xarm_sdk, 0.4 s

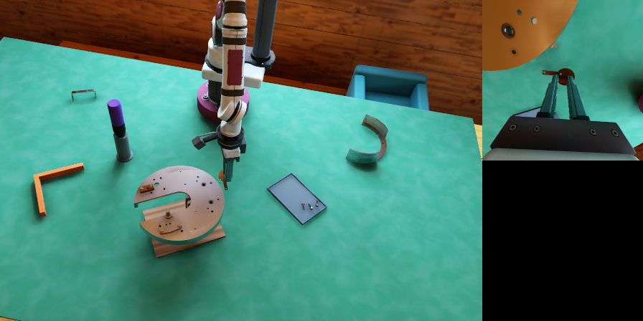R 322 76 58, 0 0 -100, -93 -38 -1, 17. Camera 1067 175 1042, -63 -6 -77, -18 98 7
arm.set_servo_cartesian([321.6, 75.7, 57.9, -179.7, 0.2, -67.9])
arm.set_gripper_position(177)

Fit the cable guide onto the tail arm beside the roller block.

arm.set_servo_cartesian([316.4, 56.8, 128.4, -180.1, 0.1, -79.8])
arm.set_gripper_position(2)
